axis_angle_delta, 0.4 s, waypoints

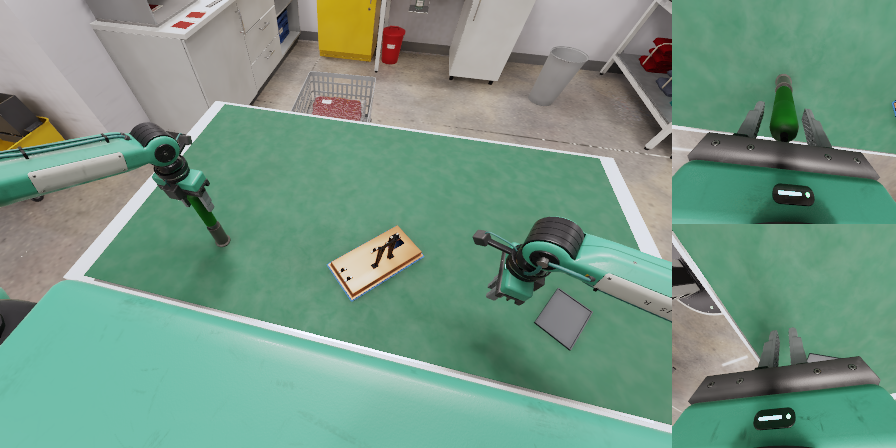R 440 -276 174, 0 0 -100, 98 -22 0, 15. L 500 491 194, 5 0 -100, 0 -100 0, 56. Base. Camera 125 18 779, 56 13 -82, 23 -97 0

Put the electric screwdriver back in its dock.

right position: 0.0 -0.1 0.0; rotation: 0.99 0.10 0.04 0.1
left position: 0.0 0.1 6.9; rotation: 0.53 0.82 0.22 0.3
base: 0.0 0.1 0.0
